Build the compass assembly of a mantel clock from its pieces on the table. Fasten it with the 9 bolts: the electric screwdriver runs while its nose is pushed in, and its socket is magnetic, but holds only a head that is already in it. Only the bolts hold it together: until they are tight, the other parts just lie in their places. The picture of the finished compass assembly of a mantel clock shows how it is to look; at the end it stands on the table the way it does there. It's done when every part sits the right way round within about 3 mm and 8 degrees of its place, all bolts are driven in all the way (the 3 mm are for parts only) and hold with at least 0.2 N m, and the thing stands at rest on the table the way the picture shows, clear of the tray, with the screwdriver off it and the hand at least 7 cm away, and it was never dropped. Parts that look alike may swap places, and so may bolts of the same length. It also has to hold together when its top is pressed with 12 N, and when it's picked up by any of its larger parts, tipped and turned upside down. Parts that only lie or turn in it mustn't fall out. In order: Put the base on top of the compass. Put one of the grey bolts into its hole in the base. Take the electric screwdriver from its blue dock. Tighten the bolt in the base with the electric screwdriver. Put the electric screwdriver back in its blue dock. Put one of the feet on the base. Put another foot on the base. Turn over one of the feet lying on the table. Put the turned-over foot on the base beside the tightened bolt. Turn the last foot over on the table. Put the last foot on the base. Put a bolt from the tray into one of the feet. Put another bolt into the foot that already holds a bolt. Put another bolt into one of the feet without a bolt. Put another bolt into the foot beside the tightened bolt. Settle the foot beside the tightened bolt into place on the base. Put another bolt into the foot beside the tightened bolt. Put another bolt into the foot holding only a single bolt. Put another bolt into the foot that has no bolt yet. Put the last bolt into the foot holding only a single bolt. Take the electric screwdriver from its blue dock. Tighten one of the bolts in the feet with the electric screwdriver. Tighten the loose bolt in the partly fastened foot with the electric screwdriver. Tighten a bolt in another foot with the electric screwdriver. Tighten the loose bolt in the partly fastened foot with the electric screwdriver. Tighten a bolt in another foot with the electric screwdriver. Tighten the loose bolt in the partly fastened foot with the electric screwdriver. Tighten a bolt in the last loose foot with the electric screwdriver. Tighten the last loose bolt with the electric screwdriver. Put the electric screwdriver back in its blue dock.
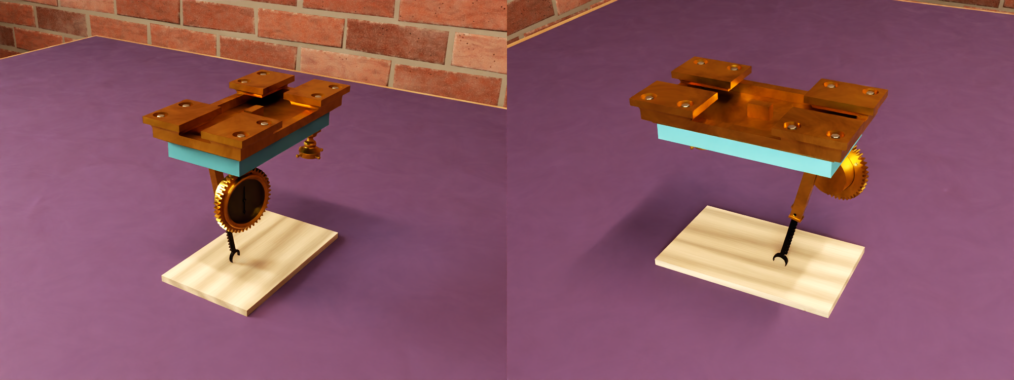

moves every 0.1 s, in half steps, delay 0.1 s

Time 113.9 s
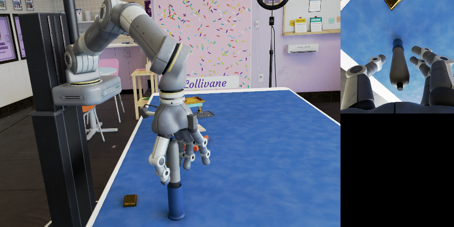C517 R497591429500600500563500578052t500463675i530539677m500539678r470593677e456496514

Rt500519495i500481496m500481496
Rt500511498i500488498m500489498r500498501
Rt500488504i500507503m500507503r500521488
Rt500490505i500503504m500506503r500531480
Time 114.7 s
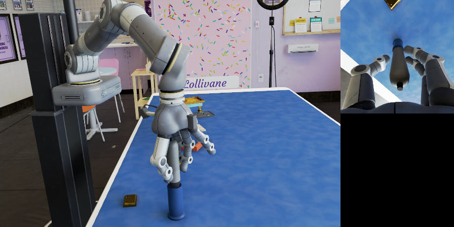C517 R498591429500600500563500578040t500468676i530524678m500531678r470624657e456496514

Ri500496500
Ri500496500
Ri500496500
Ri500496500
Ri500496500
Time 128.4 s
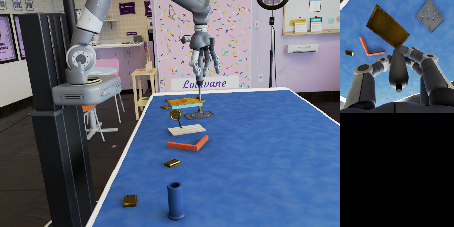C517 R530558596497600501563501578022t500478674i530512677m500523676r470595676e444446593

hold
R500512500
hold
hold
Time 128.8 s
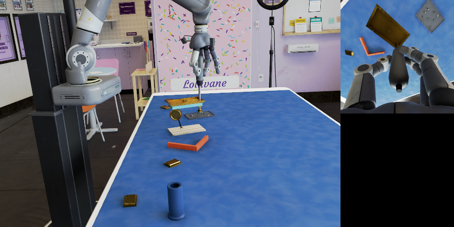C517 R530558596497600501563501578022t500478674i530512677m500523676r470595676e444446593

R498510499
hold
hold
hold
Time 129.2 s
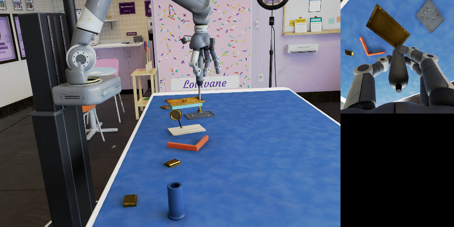C517 R530559596497600501563501578022t500478674i530512677m500523676r470595676e444446593

hold
hold
hold
hold
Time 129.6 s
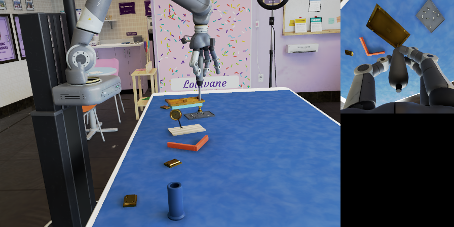C517 R530559596497600501563501578022t500478674i530512677m500523676r470595676e444446593

hold
R498510499
hold
R498510499
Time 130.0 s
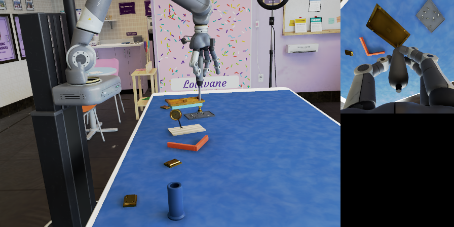C517 R530559596497600501563501578022t500478674i530512677m500523676r470595676e444446593

hold
R497510501
hold
hold
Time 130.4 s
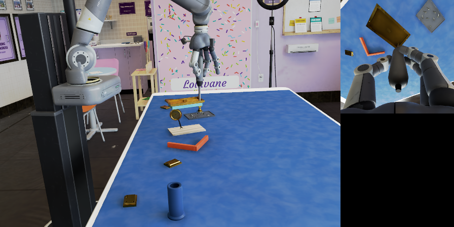C517 R530559596497600501563501578022t500478674i530512677m500523676r470595676e444446593

hold
hold
hold
hold
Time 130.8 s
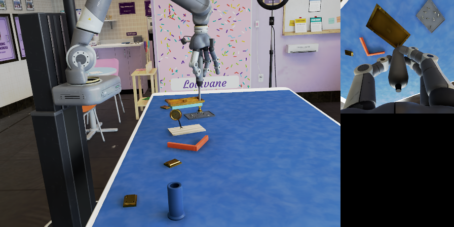C517 R530559596497600501563501578022t500478674i530512677m500523676r470595676e444446593

R498510499
hold
hold
R498508499500500500500i500488495
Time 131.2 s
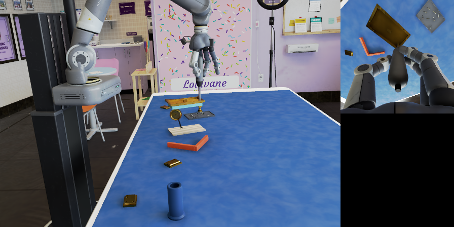C517 R530559596497600501562501578022t500478674i530512677m500523676r470595676e444446593

Ri500487495
hold
R500508500
hold
Rm500483493
R498504499
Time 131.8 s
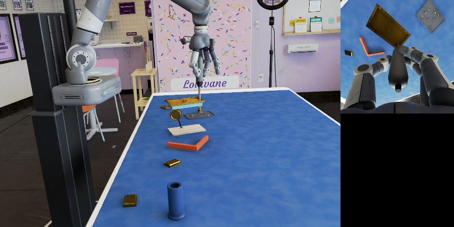C517 R530559596498600501562501578022t500478674i530512677m500523676r470595676e444446593

R498496499
R500486500
R499476502
R499458502
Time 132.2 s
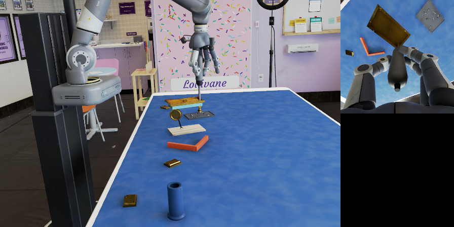C517 R530557596497600501563501578022t500478675i530512677m500523676r470595676e442445593

R497452501
R499472502
R500492500
hold
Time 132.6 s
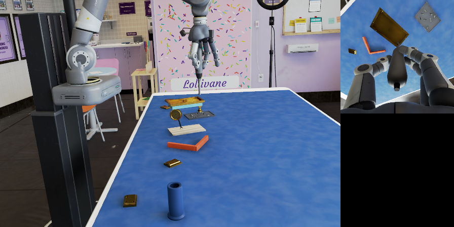C517 R529550597498600501562501578022t500478675i530512677m500523676r470595676e440444592

hold
hold
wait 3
R498496499
R497486488
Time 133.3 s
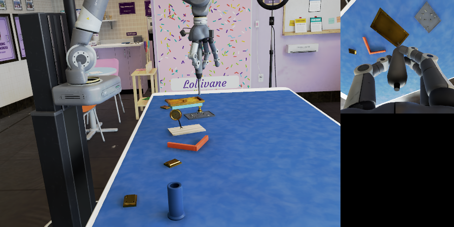C517 R529550596497600501562501578022t500478675i530512677m500523676r470595676e440444592

R492476470
R486484436
R480500407
R479508393
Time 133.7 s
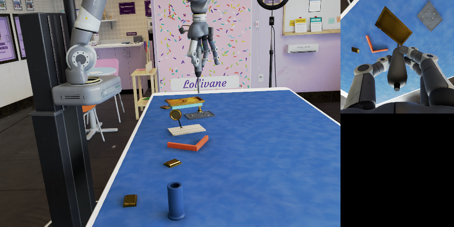C517 R526548583498600501562501578022t500478675i530512677m500523676r470595676e437443589

R480508391
R480508396
R480506396
R480506396
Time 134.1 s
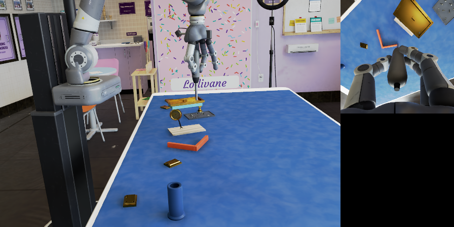C517 R523550563498600501562501578022t500478675i530512677m500523676r470595676e437443583

R480506398
R480506398
R478508397
R480508396e524512478
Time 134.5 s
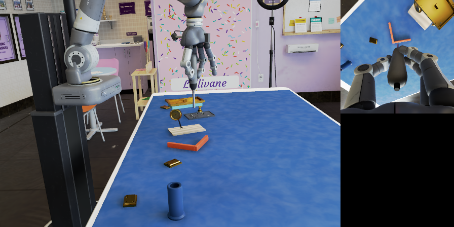C517 R518552540498600501562501578022t500478675i530512677m500523676r470595676e439444577

R484506398499500502500
R486502398
R480502396
R477504394
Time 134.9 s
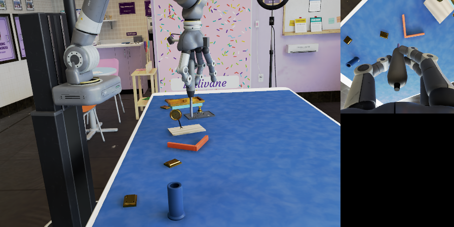C517 R515553516497600501562501578022t500478675i530512677m500523676r470595676e445448570

R477506394
R481506394
R482504392
R481506394
